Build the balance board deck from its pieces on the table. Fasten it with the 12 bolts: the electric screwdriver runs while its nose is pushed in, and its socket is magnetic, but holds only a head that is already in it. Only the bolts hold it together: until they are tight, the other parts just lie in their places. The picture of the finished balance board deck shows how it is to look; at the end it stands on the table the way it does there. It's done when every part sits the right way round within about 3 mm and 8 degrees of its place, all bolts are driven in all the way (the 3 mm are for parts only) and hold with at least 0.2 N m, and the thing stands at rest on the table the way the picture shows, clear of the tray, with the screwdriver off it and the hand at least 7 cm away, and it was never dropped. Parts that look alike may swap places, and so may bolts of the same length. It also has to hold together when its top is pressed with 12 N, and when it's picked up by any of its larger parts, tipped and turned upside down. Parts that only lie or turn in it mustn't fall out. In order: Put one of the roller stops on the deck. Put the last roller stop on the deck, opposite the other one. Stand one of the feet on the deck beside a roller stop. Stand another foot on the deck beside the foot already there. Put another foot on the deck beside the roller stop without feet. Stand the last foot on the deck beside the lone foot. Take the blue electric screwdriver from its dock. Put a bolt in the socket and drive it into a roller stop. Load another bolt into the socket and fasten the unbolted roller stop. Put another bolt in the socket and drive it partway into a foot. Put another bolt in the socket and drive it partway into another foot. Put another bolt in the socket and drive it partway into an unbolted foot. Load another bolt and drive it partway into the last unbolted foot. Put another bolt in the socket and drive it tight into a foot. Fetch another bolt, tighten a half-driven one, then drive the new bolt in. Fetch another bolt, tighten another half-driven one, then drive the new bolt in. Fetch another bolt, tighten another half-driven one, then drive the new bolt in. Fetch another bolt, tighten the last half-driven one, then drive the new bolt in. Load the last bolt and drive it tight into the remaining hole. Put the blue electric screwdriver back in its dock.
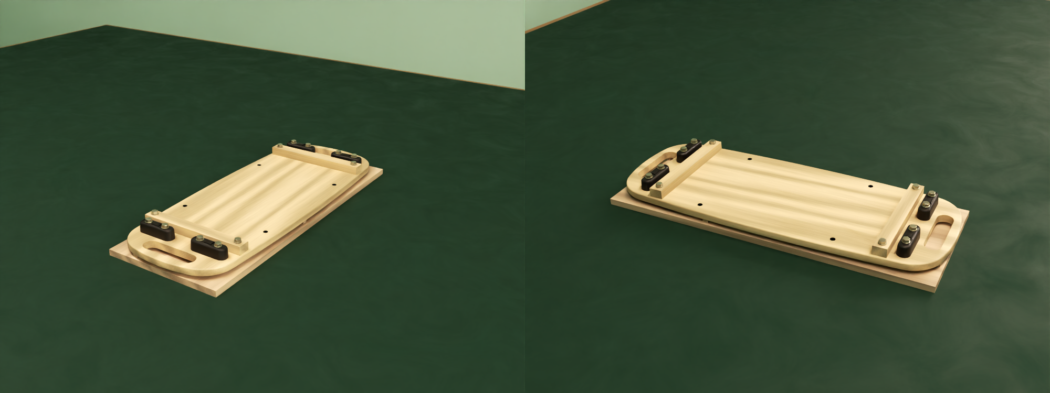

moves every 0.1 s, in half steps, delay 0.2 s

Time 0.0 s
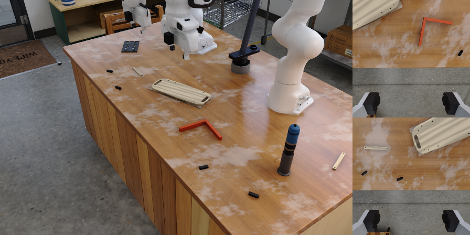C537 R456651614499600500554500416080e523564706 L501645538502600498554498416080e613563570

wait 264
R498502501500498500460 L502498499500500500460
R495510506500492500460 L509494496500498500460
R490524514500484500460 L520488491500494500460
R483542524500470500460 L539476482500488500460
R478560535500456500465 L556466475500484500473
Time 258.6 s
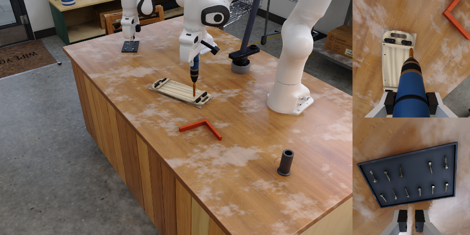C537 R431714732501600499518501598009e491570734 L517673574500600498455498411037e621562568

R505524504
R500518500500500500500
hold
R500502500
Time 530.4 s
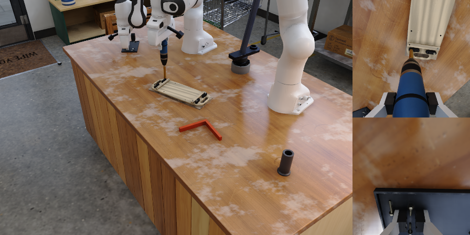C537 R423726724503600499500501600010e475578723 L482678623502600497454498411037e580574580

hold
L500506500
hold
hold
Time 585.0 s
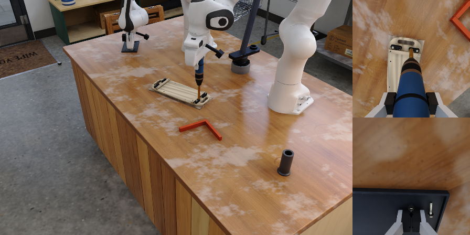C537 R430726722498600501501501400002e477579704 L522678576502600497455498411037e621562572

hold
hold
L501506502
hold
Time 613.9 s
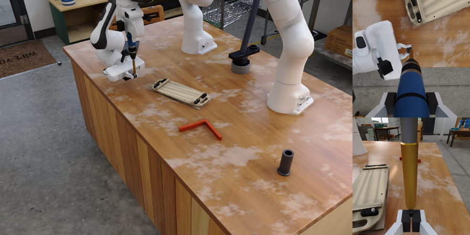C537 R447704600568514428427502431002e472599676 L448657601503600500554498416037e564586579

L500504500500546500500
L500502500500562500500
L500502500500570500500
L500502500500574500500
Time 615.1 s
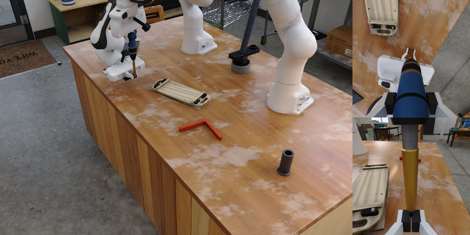C537 R448704600568515428427502431001e472599676 L448658601501600496444498417037e563587575

hold
hold
hold
hold
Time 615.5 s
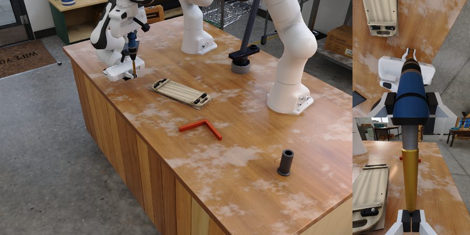C537 R447704600568515428427502431001e472599676 L448658601501600497442498418037e563587575

hold
hold
hold
hold
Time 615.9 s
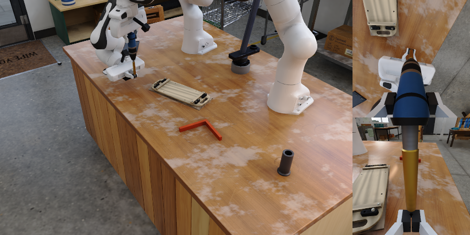C537 R447704600568515428427502431001e472599676 L448658601501600497442498418037e563587575

hold
hold
hold
hold
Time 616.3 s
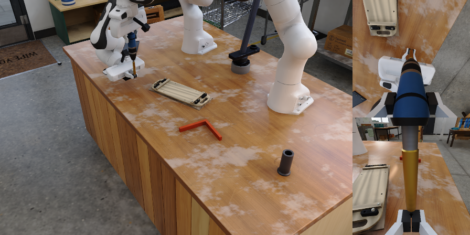C537 R447704600568515428427502431001e472599676 L448658601501600497442498418037e563587575

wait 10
L500502500
L500504500
L500506500
L500508500
L500508500
L500508500
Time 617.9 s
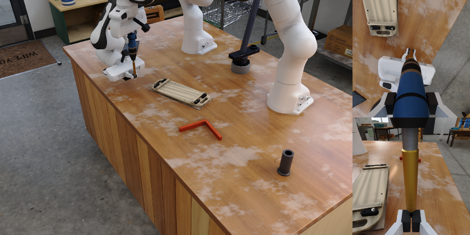C537 R447704600568515428427502432002e472599676 L448659601501600497442498418037e563587575

L500508500
hold
hold
L500502500
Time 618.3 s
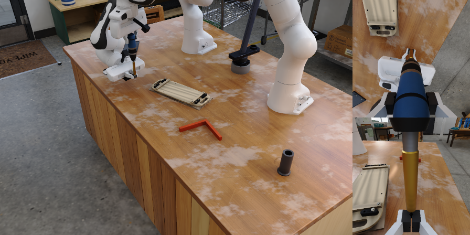C537 R448704600568515428427502432002e472599676 L448659601501600497442498418036e563587575

L500498500
L500496500
L500496500
L500496500
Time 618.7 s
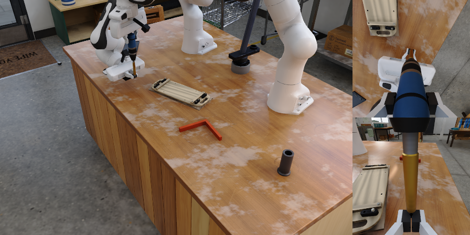C537 R447704600568514428427502432001e472599676 L447659601501600497442498418037e563587575

R500500500
hold
hold
hold
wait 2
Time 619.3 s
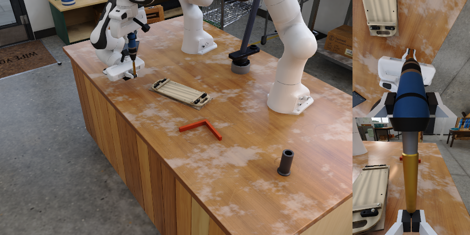C537 R447704600568514428427502431001e472599676 L448659601501600496442498418037e563587575

hold
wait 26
R500502500500500500515
R500502500500500500512
hold
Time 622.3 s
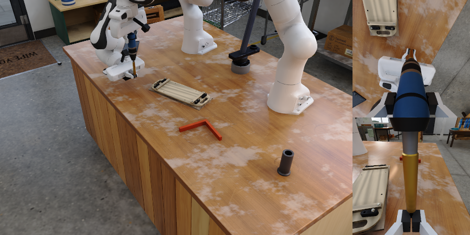C537 R447704600568514428427502431002e472599676 L448659601501600497442498418037e563587575

R500500500
hold
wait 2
R498498501
R493498505 L500496500
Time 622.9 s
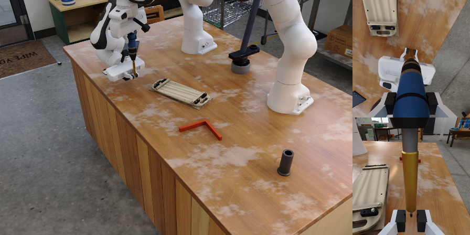C537 R447704600568514428427502431014e472599676 L447658601501600497442498418037e563587575

R488498511 L500490500
R483498524 L506486501
R479496537501498502500 L516482501
R477490553503496505496 L534484503500498500500
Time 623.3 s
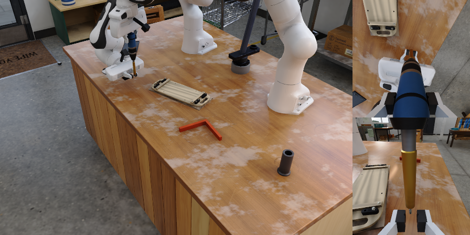C537 R446703601568514428427502432014e471599676 L448658601501600497442498418037e563587575

R477484571506496505500 L554486503
R476480588507494507500e506470525 L573494507500496500500
R483480598509492509500 L589504505499496498500
R484480602510492510500 L600512503500496497500
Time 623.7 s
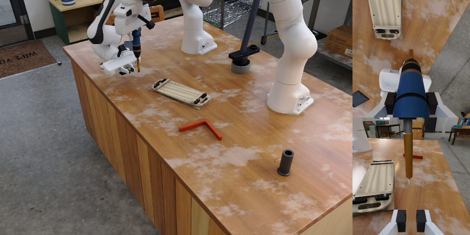C537 R441701613569518430428501430009e470596681 L454655602501600497443498418037e570581575

R484480605510492510500 L602512499500494497500
R484482605511490512500 L601510494
R485486606514488512500 L598510489499496498500
R485490606516486516500 L597510481499494498500
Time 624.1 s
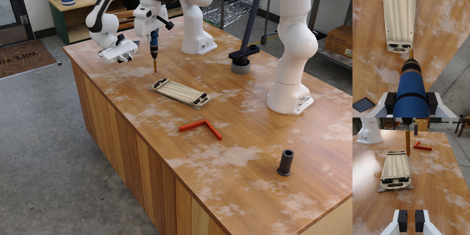C537 R438697634570527435432501427009e472589688 L475658602501600497446498416037e586570575

R485492606516484518500 L597512475
R485494604514484520500 L597512468499496498500
R485498604517484520500 L597512461499494498500
R482502603517482524500e520480518 L592510454500494497500
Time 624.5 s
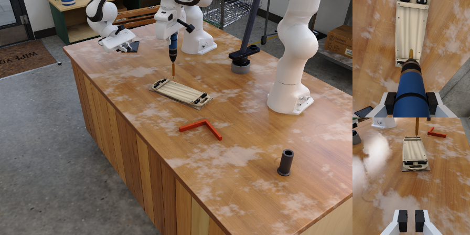C537 R434695657572542444438501421009e475583695 L496661599502600497449498414037e605564576

R482506603517482527500 L588510452500496497500e586498493
R485514604518480529500 L581512455499496498500
R485520606520478532500 L567516463499496498500
R485522606520478535500 L548520471
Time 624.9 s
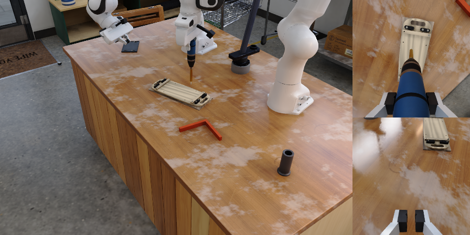C537 R431695679569559458448501415009e479579699 L517664590502600497452499412037e624562576

R484524609519478538500 L529524482499498498500
R482524606516476540500 L513522491
R479528601516474543500 L503518498
R477530599514474544500 L500514500
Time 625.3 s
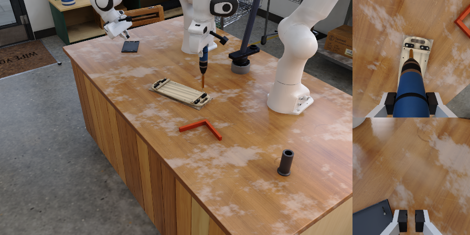C537 R428699702557579477461501408009e483574704 L528668583503600497454498411037e634563575

R479534601514474547500 L500508500
R480536600512474548500 L500502500
R481538594508476546500
R481540584506478543500
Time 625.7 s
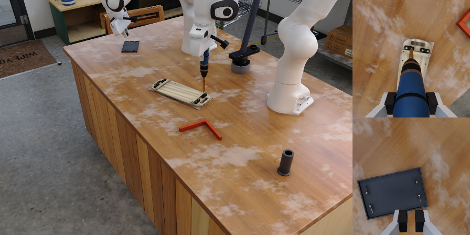C537 R423706724532595493479500402009e487572709 L529672583503600497454498411037e632563575

R485542569504482534500
R492540547505490524500
R497536527503496515500
R498530511503498508500
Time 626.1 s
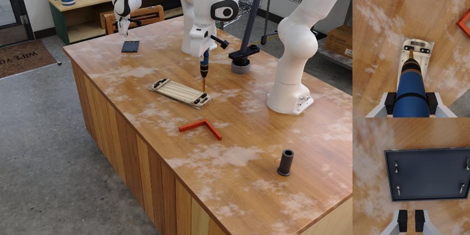C537 R420714742504600499496499400009e481574713 L529672583503600497454498411037e632563575

R500522503
R500514500
R500506500500500500500
hold
